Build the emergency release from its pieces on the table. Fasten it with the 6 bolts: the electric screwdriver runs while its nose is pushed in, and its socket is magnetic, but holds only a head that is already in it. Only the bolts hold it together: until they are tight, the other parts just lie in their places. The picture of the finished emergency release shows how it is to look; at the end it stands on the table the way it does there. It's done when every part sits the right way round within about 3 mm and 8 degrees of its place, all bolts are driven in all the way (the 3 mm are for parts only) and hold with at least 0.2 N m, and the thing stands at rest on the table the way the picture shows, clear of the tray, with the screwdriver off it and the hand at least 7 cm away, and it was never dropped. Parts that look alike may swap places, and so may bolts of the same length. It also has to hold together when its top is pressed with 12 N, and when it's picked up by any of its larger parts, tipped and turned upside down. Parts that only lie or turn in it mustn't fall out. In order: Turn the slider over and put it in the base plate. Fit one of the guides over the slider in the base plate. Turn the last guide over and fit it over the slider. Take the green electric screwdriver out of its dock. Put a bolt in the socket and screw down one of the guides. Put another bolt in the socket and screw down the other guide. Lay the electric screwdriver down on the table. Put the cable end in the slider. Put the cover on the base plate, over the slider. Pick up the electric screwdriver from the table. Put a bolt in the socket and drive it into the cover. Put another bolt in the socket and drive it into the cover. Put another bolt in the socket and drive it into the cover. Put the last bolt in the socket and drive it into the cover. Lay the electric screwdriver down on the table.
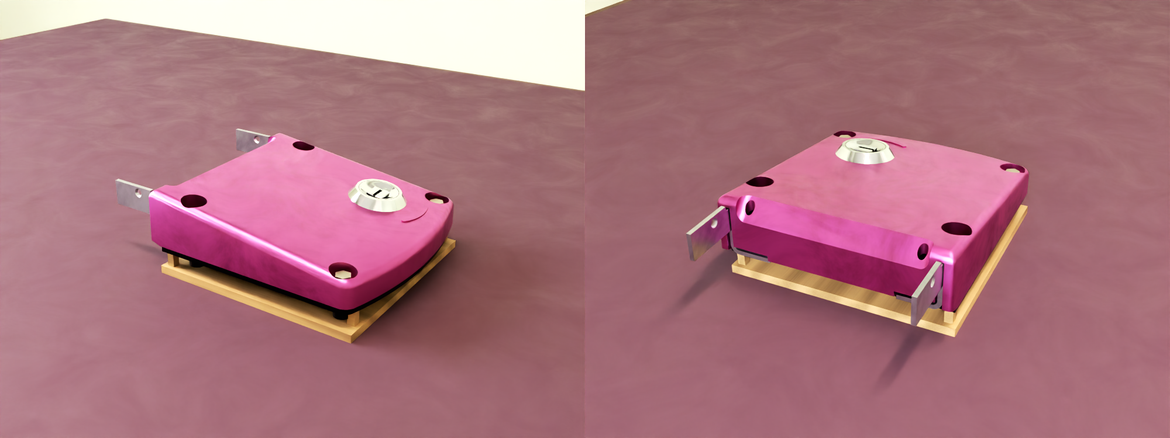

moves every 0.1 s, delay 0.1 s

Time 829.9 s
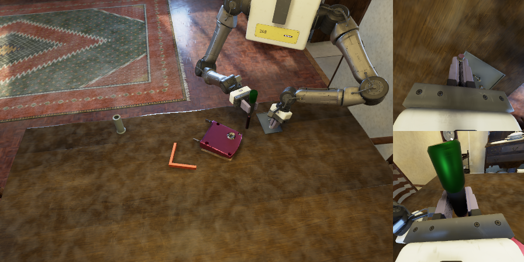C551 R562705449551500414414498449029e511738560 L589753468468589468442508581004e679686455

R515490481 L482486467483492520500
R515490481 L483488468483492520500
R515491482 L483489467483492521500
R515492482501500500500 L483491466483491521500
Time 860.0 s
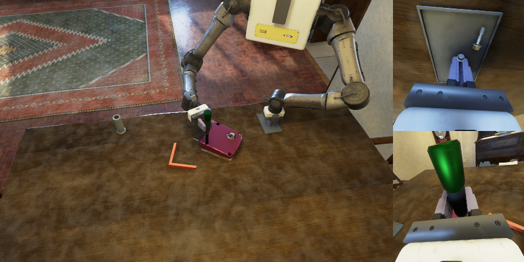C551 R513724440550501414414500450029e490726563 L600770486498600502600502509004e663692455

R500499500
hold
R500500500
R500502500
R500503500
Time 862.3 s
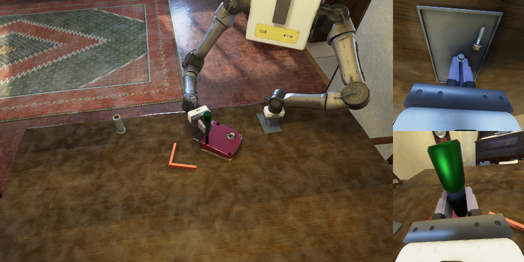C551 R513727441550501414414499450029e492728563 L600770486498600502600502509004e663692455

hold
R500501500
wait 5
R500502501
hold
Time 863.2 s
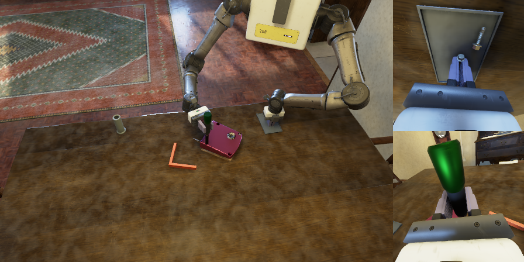C551 R513727441550501414414499450029e492728564 L600770486498600502600502509004e663692455

R501503500
R501504500
hold
hold
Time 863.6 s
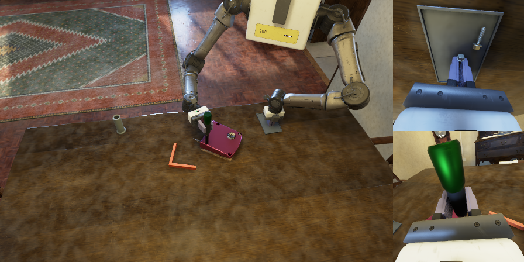C551 R513728441550501414414499450029e492728564 L599770486498600502600502509004e663692455

R500503501
hold
R500504500
hold
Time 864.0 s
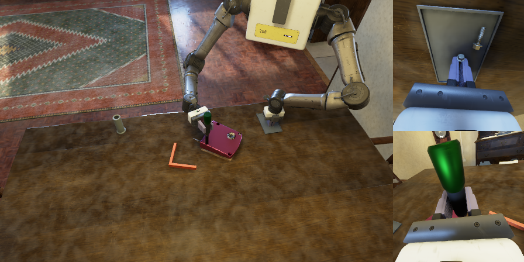C551 R513728441551501414414499449029e493729564 L600770486498600502600502509004e663692455

hold
R501503501
hold
hold
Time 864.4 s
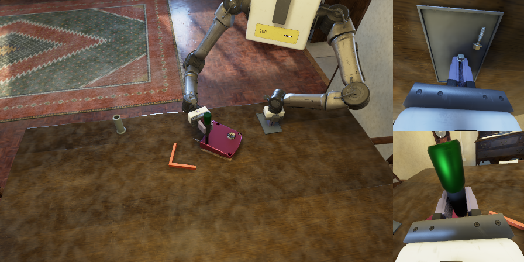C551 R513728441551501414414499449029e493729564 L599770486498600502600502509004e663692455

R500503500
hold
R500503501
R501503501
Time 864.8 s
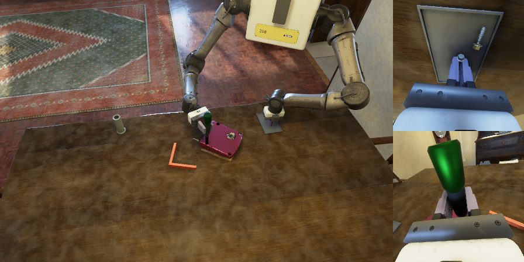C551 R513729441551501414414499449029e493729563 L599770486498600502600502509004e663692455

hold
hold
hold
hold
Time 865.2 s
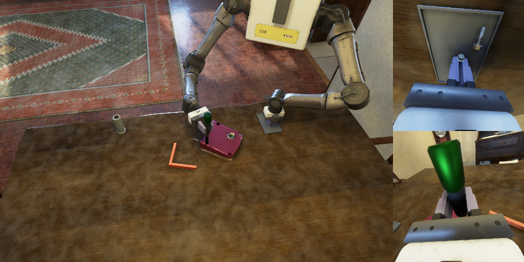C551 R513729441550501414414499449029e493729564 L599770486498600502600502509004e663692455

hold
R500503500
hold
R500504500
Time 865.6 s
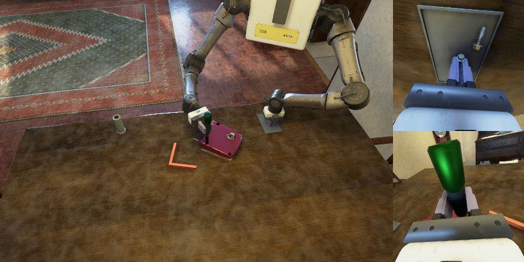C551 R513729441551501414414499449029e493729564 L599770486498600502600502509004e663692455

hold
hold
hold
R500504501
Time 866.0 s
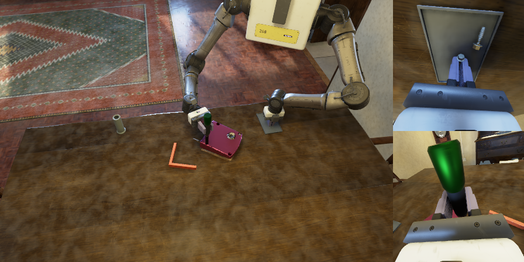C551 R513729441551501414414499449029e493729563 L599770486498600502600502509004e663692455

hold
hold
hold
R500503500
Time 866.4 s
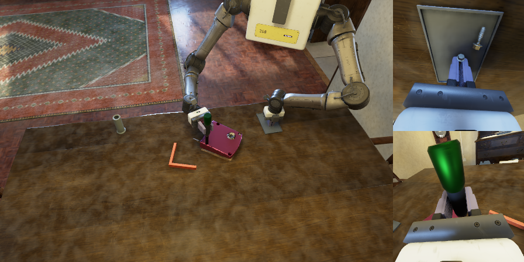C551 R513730441551501414414499449029e493729563 L600770486498600502600502509004e663692455

hold
hold
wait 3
R500501500
R500497500
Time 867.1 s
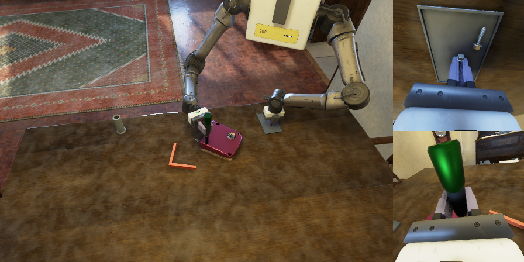C551 R513730441551501414414499449029e493729563 L599770486498600502600502509004e663692455

R500492501
R500486501
R500475501
R500472501
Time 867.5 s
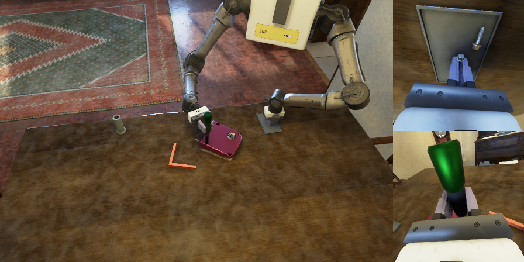C551 R513727441550501414414499450029e492728564 L600770486498600502600502509004e663692455

R500478501
R500485500
hold
hold
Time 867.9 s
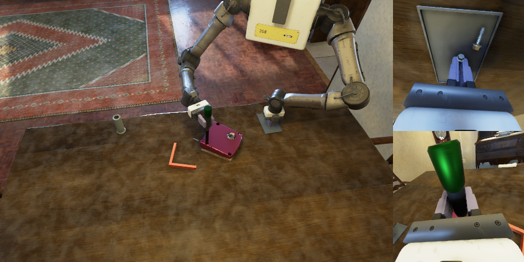C551 R513718441550501414414500450029e486723564 L600770486498600502600502509004e663692455

R499499500
hold
hold
hold
hold
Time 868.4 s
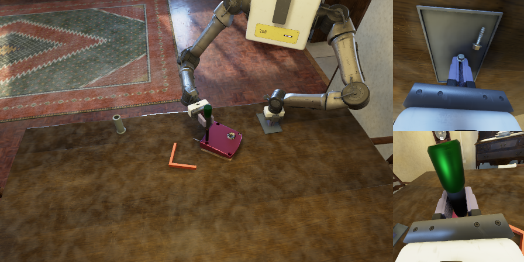C551 R513717441550501414414499450029e485723564 L600770486498600502600502509004e663692455

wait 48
R500498499 L500498499
R501494499 L500496499
R504485497499500500500 L499490498501500500500
R508475495498499499500 L498483497503498502500
R519470491496498497500 L496478489507494505500
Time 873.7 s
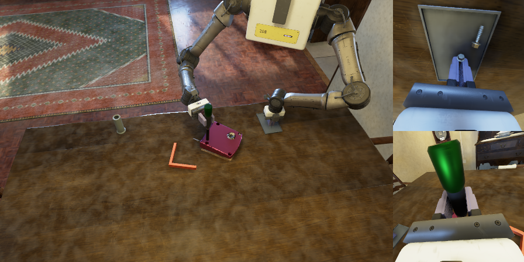C551 R514713440550500414414499450029e483720562 L599767486497600503600502509004e665690454

R529471488495498496500 L493477482511490508500
R539473486494498495500 L490479476515487511500
R543473485494498495500 L487481473518486513500
R545476486494498495500 L486483470519485514500
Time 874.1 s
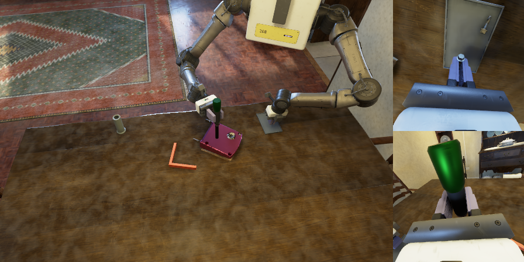C551 R525703436553493415415500447029e485720556 L597759480486598516597510523004e672686454

R544478488496499495500 L486485469519484515500
R539483492498499497500e490477476 L488489474516486513500
R529487494498499498500e476459475 L491493481512489510500
R523492495e476454475 L492494485510492507500
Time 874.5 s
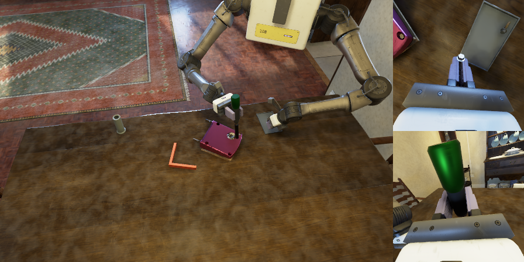C551 R543694431553484417416503446029e486715545 L592754468463586535587519547004e680686456

R522493495500500499500 L493494485510492507500
R530494495502500500500 L491493478513489510500
R540496495503500501500 L490492471518485513500
R546499496504501503500 L488490467520483515500
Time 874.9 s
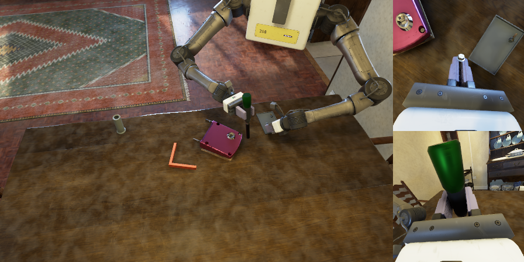C551 R554691429554483417417504445029e479698534 L588751462448574542577519561004e682690458

R548504498506502506500 L488491467520483515500
R542511501507503508500 L488493468519483515500
R532517502507503509500 L487495468519484514500
R520519502505502506500 L488497469518485514500
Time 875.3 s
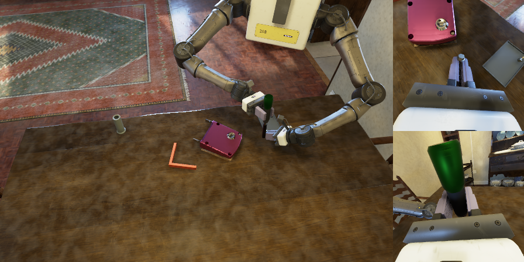C551 R573693428552493415415502448029e484684520 L583748449424547545556513582004e681699462

R511517501503500503500 L489498470517486513500
R504513501501500501500 L492498477513488510500
R501506500 L494497485509492506500
R500502500500500500500 L496497493505496503500e496501500
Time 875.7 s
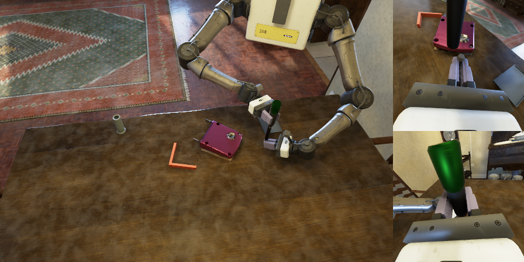C551 R578700429551500414414499449029e488683516 L578747438410523536537500593004e675708466

L498497497
hold
hold
hold
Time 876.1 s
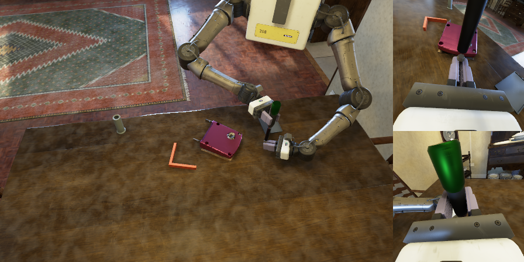C551 R578701429551500414414499449029e488683516 L577746436408518534534496594004e674708466

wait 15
L500498499
L500494498
L500491498
L500492499
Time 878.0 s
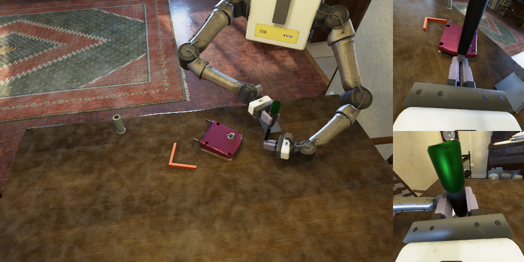C551 R578701429551500414414499449029e488683516 L577744435408519534534496594004e674708466

L500494500
L500495500
L500495500
L500496500
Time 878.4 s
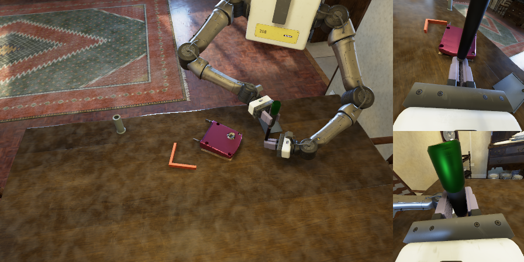C551 R578700429551500414414499449029e488683516 L577742435408519534534496594004e675706465

L500496500
hold
L500497499
R500502499 L500496499
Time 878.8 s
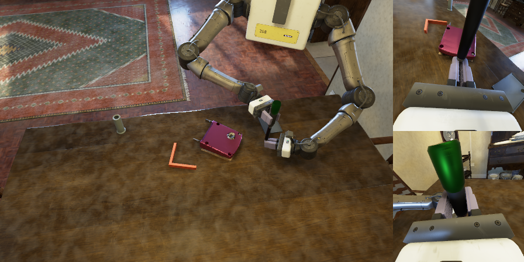C551 R578700429551500414414500449029e488683516 L577741435408519534534496594004e676706465

hold
L500496500
hold
hold
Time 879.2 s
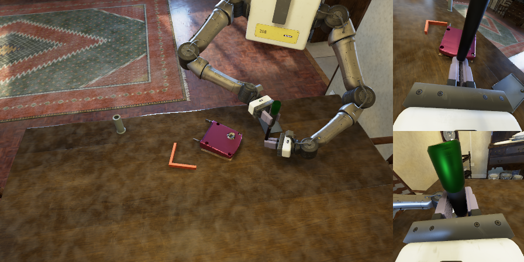C551 R578700428551500414414500449029e488683516 L577740435408519534534497594004e676706465

hold
R500501500
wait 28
L500499499500500501517
hold
L500499500500500500500
hold
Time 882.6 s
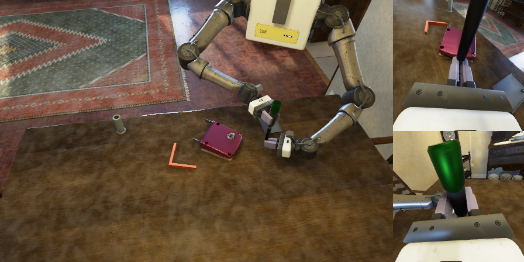C551 R578700429551500414414499449029e488683516 L577740435408518534534497594004e676706465

hold
hold
hold
L501501500
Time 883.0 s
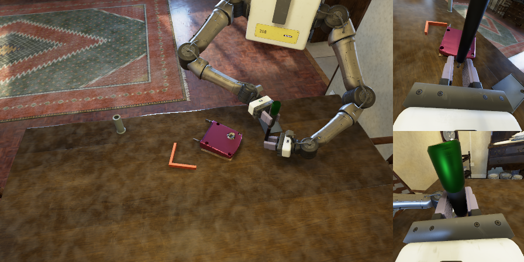C551 R578701429551500414414499449029e488683516 L577740435408518534534497594021e676706465

R499498500 L502501499
R495497501 L505501498
R488497502 L509500496500499500489
R479500502 L506496494503495501500
